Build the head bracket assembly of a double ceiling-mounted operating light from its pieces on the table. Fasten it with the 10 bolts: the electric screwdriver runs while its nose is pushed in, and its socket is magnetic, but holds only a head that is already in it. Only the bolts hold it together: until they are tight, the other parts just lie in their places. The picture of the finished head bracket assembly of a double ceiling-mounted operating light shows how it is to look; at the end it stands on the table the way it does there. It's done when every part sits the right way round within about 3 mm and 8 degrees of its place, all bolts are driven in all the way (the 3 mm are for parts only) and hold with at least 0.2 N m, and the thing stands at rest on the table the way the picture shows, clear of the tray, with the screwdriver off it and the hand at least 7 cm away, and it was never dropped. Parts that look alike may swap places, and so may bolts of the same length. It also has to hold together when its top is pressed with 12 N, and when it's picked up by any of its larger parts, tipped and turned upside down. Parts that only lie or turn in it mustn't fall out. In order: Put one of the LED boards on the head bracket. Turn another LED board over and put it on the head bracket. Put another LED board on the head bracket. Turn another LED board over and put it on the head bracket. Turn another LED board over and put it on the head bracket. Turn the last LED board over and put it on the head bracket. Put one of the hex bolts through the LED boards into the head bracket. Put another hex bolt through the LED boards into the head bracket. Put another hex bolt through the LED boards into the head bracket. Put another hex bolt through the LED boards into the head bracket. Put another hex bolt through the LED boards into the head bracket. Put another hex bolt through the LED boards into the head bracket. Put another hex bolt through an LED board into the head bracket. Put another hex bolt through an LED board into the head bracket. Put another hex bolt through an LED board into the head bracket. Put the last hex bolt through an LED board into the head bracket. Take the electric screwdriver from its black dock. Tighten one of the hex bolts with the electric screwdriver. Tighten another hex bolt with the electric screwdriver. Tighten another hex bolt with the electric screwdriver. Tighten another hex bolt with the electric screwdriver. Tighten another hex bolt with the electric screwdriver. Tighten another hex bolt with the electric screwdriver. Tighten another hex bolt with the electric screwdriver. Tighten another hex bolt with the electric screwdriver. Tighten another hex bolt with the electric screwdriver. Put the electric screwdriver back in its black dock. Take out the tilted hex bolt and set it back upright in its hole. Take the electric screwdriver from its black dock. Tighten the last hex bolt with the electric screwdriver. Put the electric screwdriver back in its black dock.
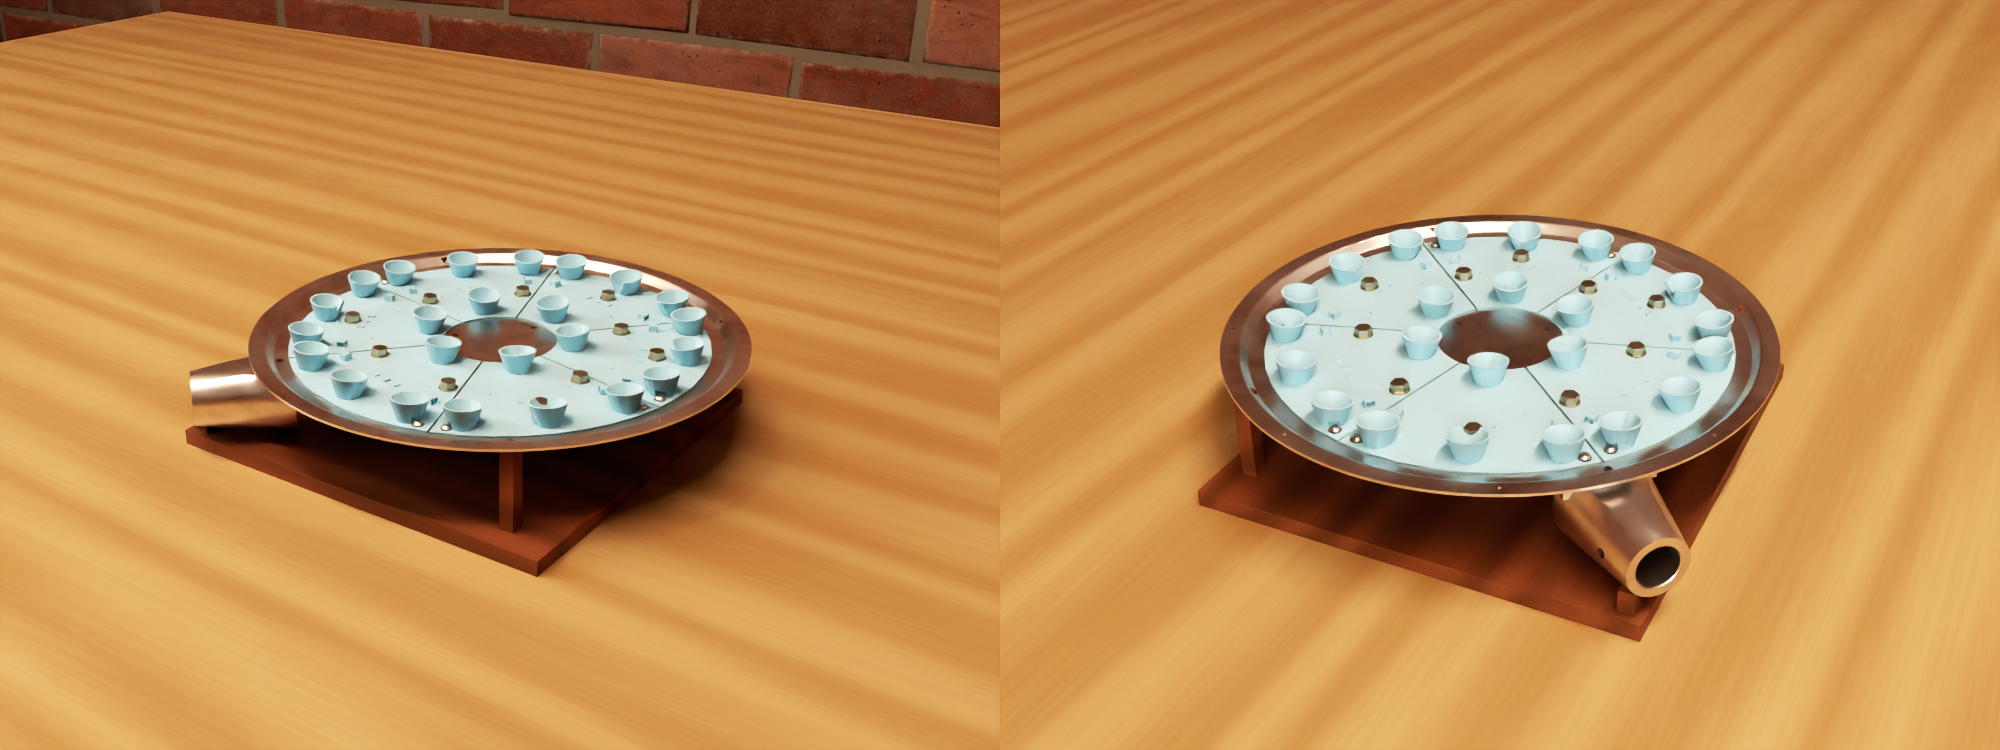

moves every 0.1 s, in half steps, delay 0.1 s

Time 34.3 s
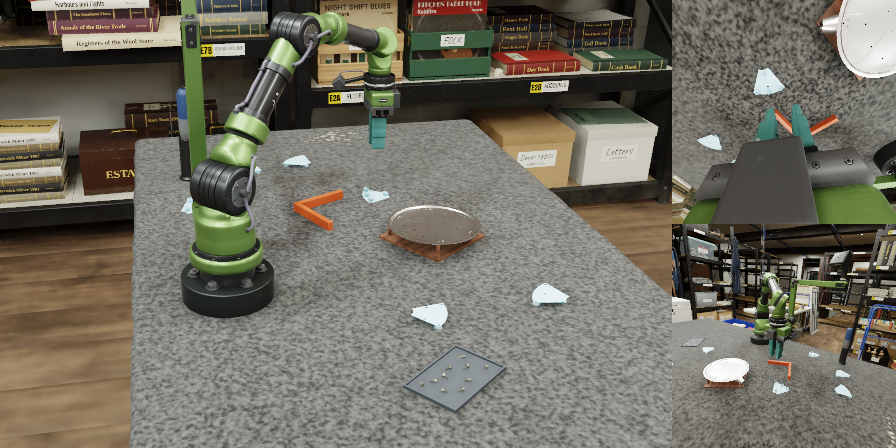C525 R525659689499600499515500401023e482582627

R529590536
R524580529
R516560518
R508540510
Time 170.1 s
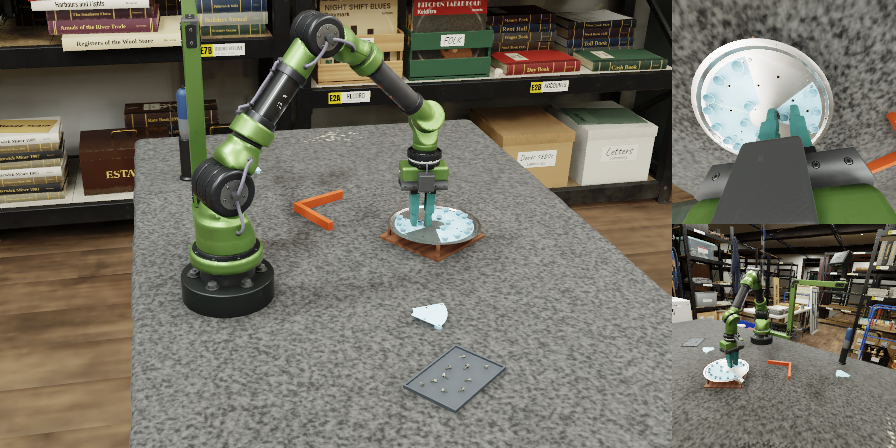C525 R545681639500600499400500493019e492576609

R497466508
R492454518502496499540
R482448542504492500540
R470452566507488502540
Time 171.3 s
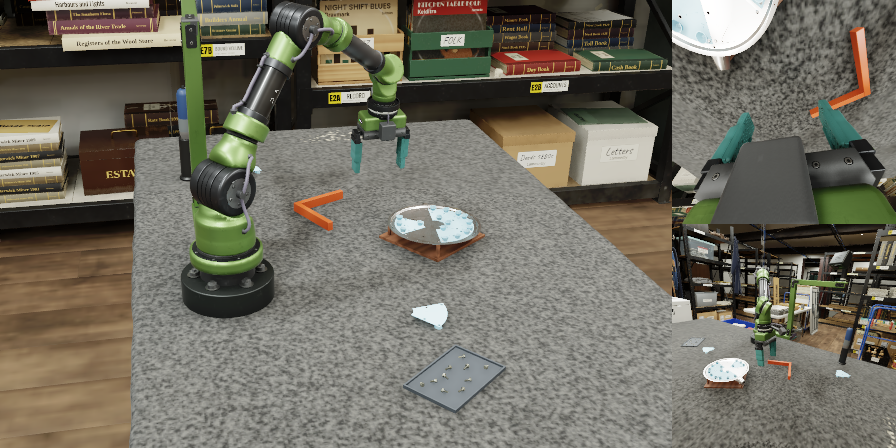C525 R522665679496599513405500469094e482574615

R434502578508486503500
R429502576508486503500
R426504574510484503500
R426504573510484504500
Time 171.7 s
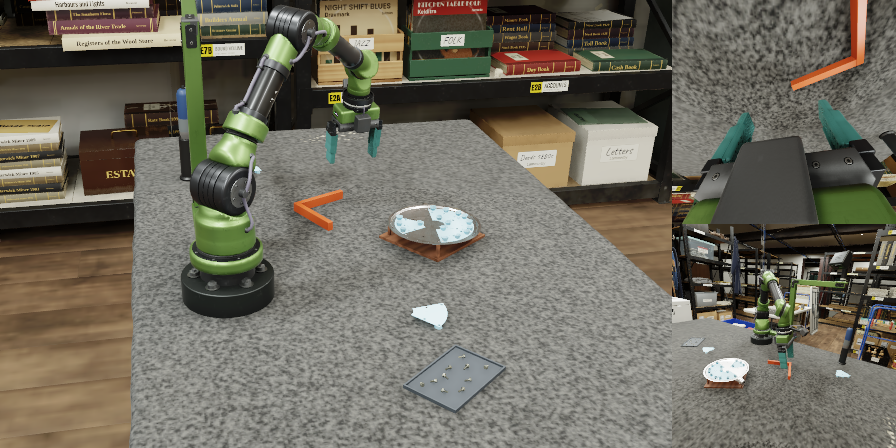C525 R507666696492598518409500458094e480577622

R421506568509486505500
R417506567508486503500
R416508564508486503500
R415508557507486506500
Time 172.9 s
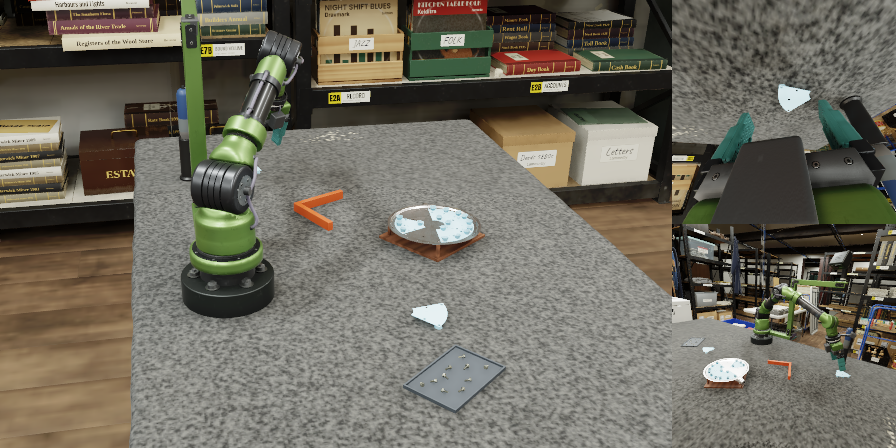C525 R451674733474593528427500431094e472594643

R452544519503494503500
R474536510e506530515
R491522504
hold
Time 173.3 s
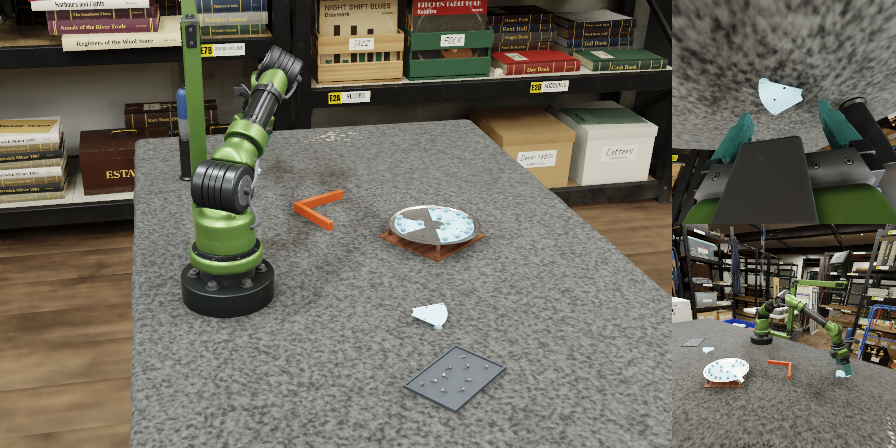C525 R442683737471592528430500429094e472603649

R500502500
hold
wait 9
R500508500
R500518500
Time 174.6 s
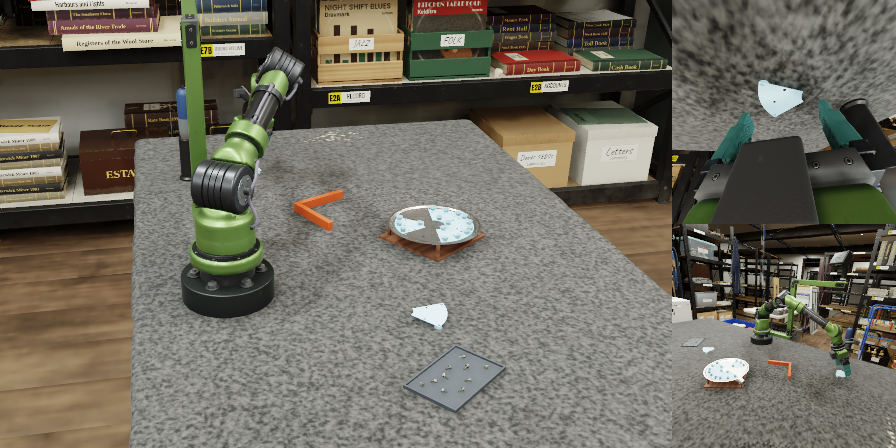C525 R442684737471591528430500429094e473604649

R500522500
R500516500
R500512500
R500512500
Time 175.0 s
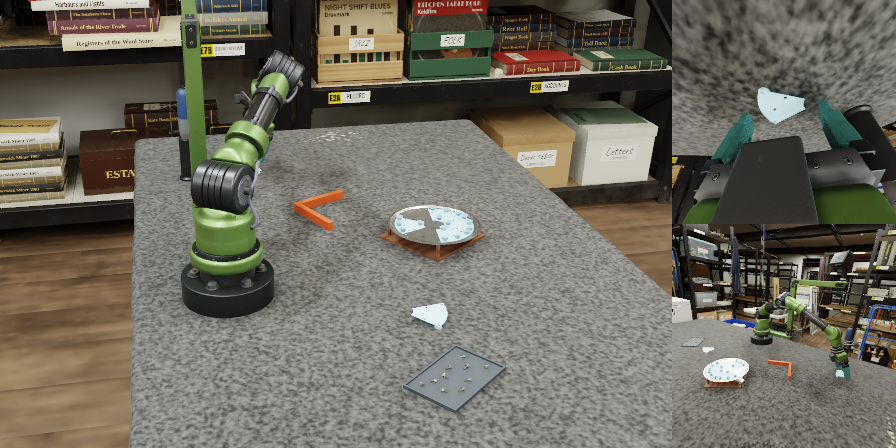C525 R442687737471591528430500429094e473605650

R500510500
hold
hold
hold
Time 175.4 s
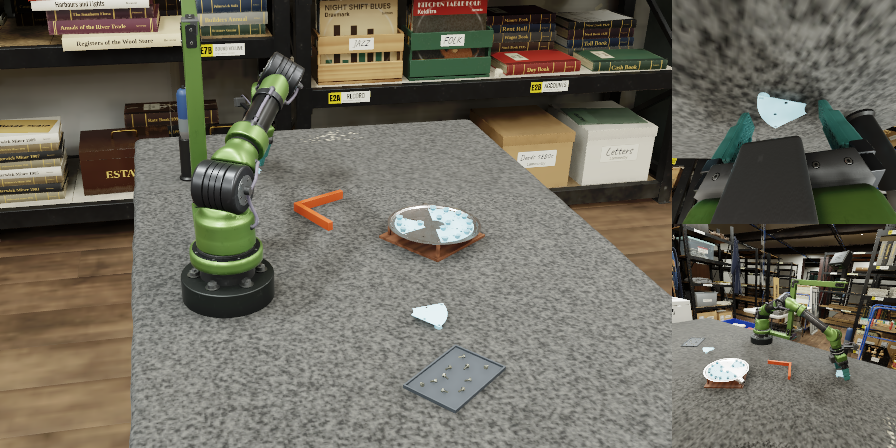C525 R442689737471591528430500429094e473606650

Re487490499
hold
hold
R502500499
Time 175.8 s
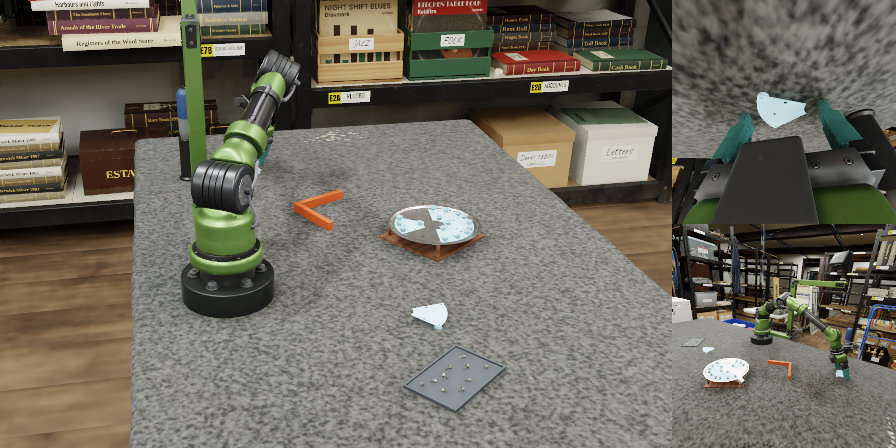C525 R442689737471591528430500429094e471605650

hold
hold
hold
hold
R500500500500500500466
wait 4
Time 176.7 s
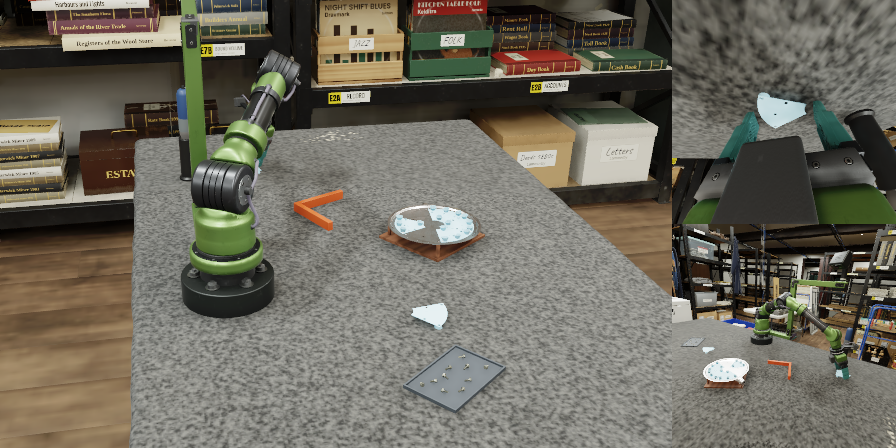C525 R442689737471591528430500429073e471605650

hold
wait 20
R500492500
R500482500
R503470490500496500500
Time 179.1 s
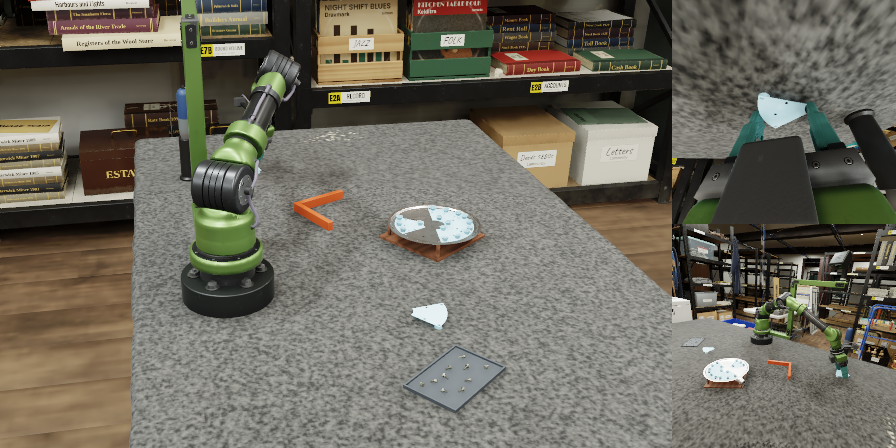C525 R442689737471591528430500429062e471605650

R507462476500490500500
R518464452500484500500e535460464
R523472428500476500500
R529484415500470500500
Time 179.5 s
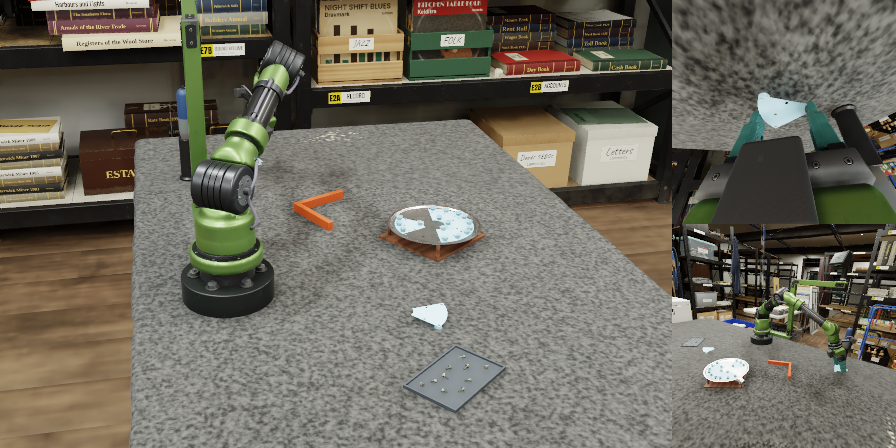C525 R444681731469591527435500424062e475598645

R528492409498468501500
R530500406498470501500
R528508407500470500500
R526518419500472500500e542490460
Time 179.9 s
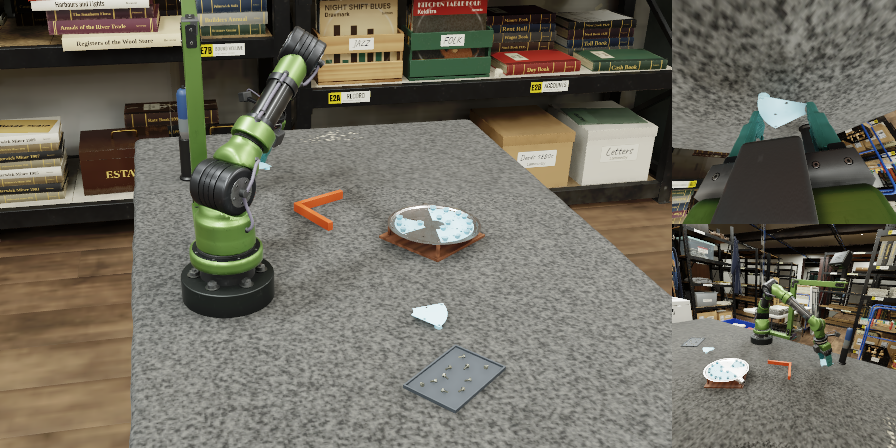C525 R451679712464591519453500412062e485590633

R521530434497476499500
R513534458497486499500
R505532481498494501500
R502526493
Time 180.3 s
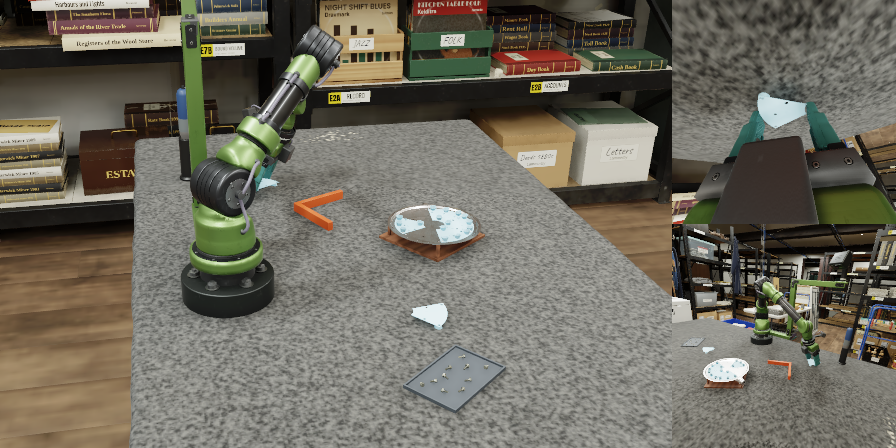C525 R455685698462592513468501405062e492589627

R499520498500500500532
R500510500
R500504500
hold
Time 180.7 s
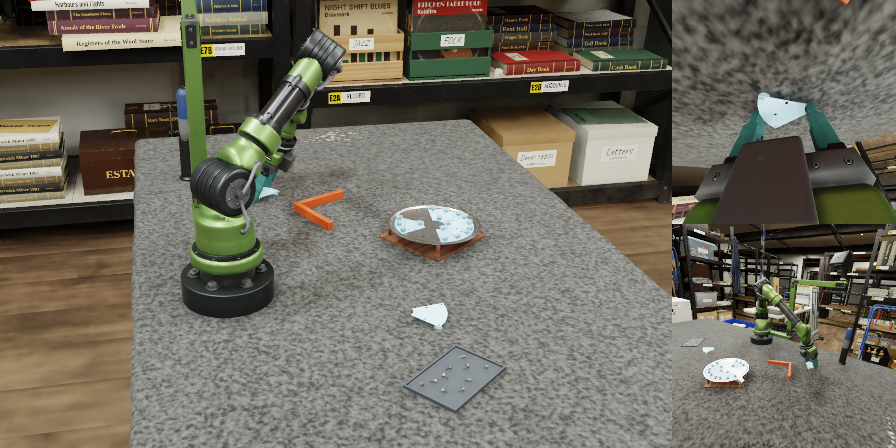C525 R455689697462592513469500405062e493591628

hold
hold
hold
hold
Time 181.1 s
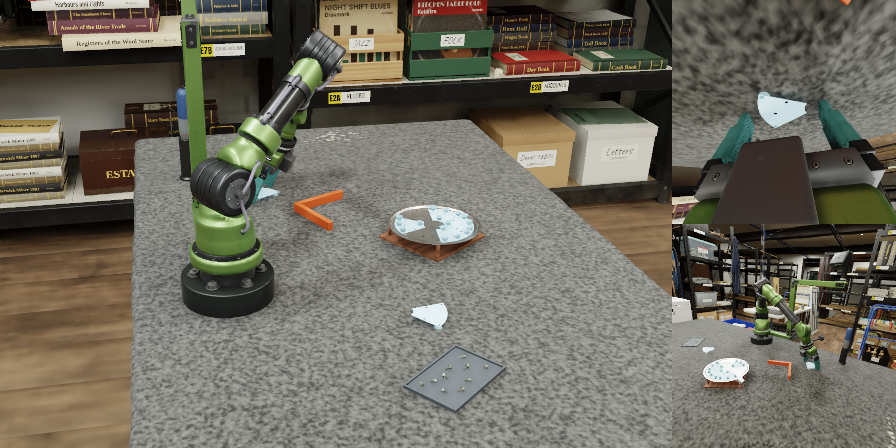C525 R455689697462592513469500405094e493591628

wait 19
R500498500
R500488500
R503478501499502498500
R503474501498510494500
R503478501496520489500
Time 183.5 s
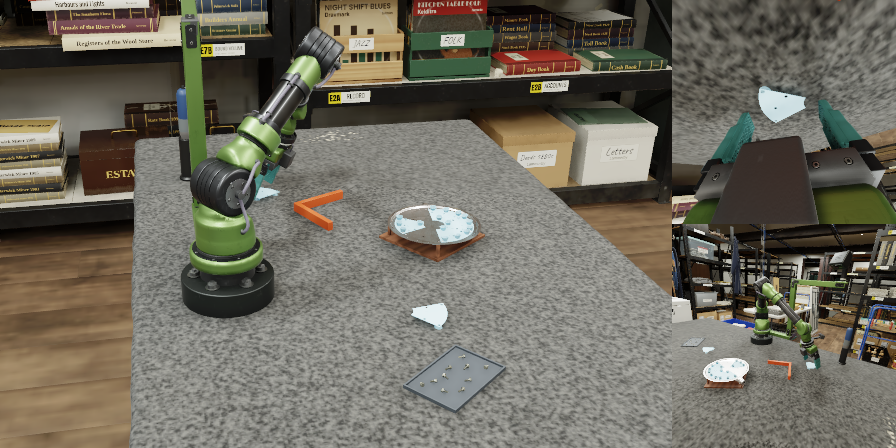C525 R456686697463592513467500406094e492589628

R503484501490532480500
R504488500486540475500
R504492500483546474500
R505494502482548475500e436486519
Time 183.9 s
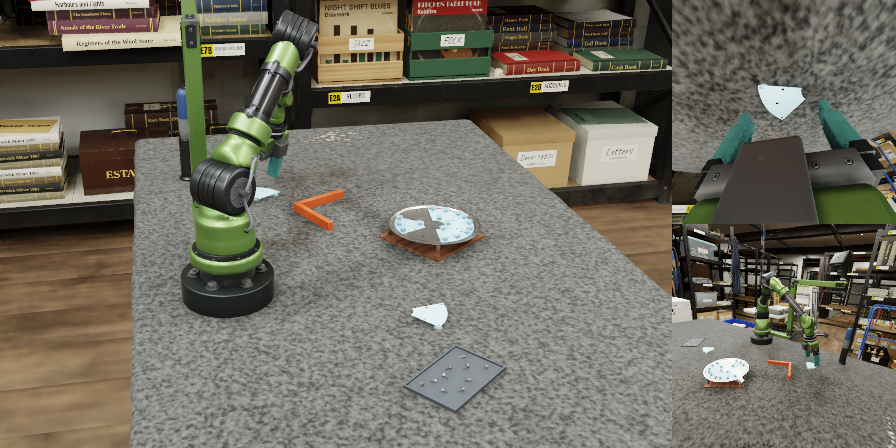C525 R456682697481597512444499417094e481582628

R503494503480548476500
R503496501477548479500e467514530
R501498502476548482500e491530536
R503500503474548482500e504542542
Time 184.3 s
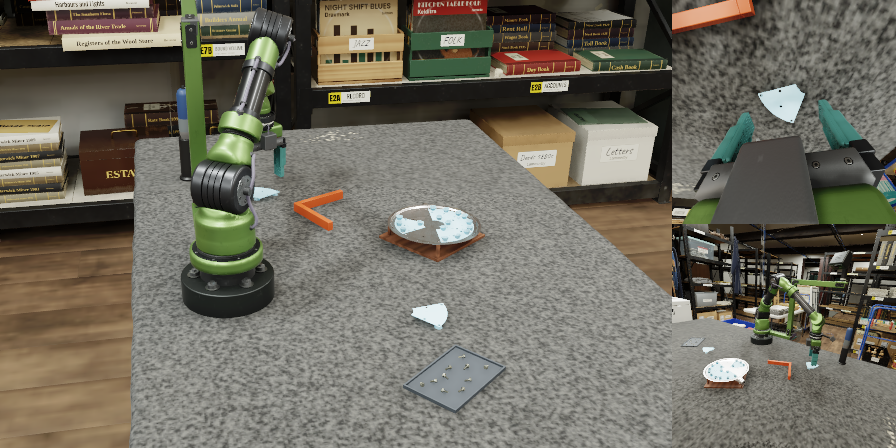C525 R457681698500600499418499442094e469581633

R503500501471548486500e507550545
R501498502470548488500e507554545
R501498502470548490500e504560543
R501500502470548495500e508566542
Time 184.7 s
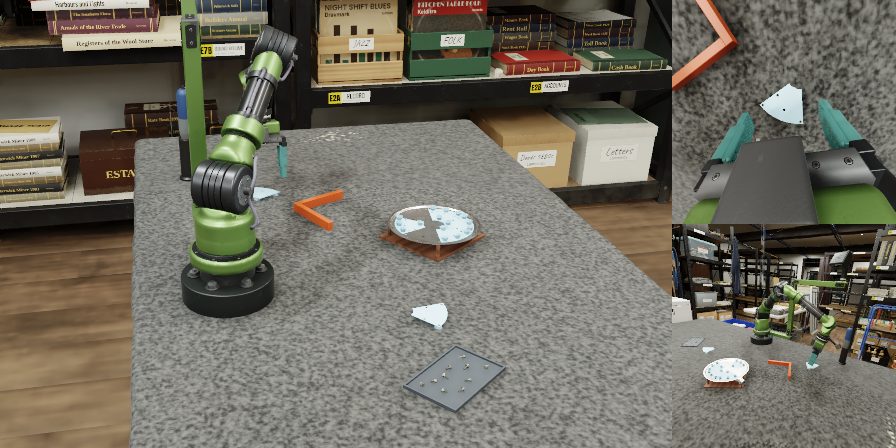C525 R457681698506597477403500476094e470591642

R501502502469548497500e505572541
R501504504468548500500e502576538
R500506504469544504500
R501508504474540504500
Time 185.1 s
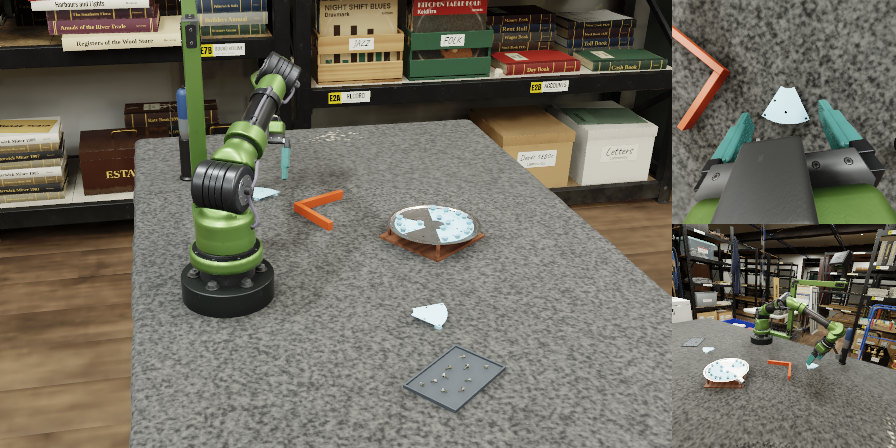C525 R458681699494589454401500512094e471606651

R501512502483530505500
R500514500489518504500
R500508500494508502500
hold
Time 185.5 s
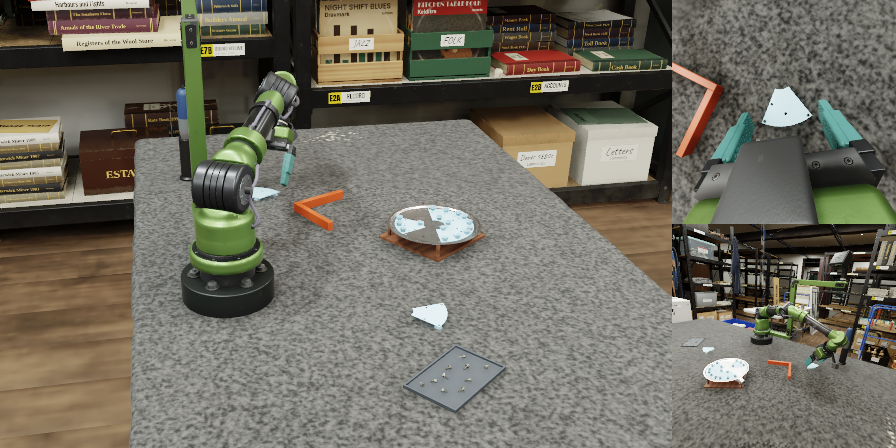C525 R458684700482582446405499531094e470618655

hold
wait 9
R500504500
R499514498
R499518498
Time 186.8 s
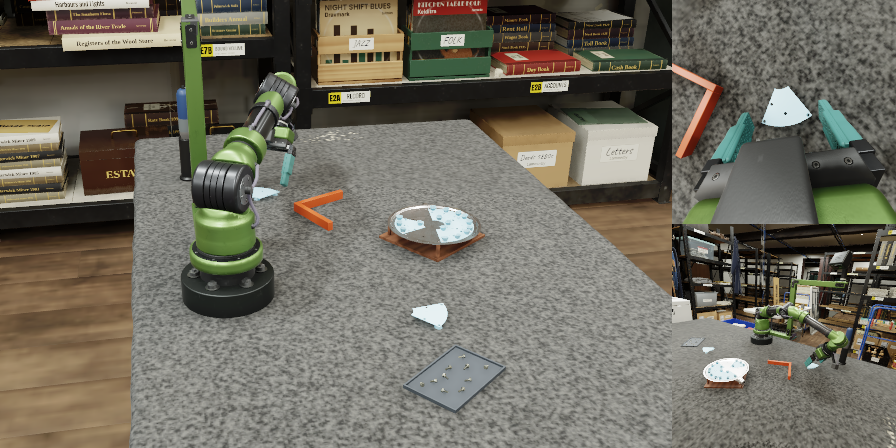C525 R458684700482582446405499531094e470618655

R500516500
R500512500
R498512501
R500510500
